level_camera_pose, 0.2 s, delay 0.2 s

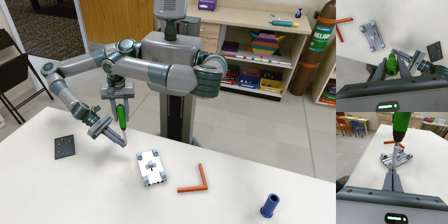R -210 819 769, 79 49 -37, -43 1 -90, 3. L -196 648 762, 0 100 0, -100 0 -9, 36. Base. Camera 889, 0 63 78, 100 -1 0
R447705442579549463457501410003 L451662441500600500400500491036 B500500500

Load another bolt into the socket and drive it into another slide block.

R448704442579548463457501410000 L451664441499600500400499491026
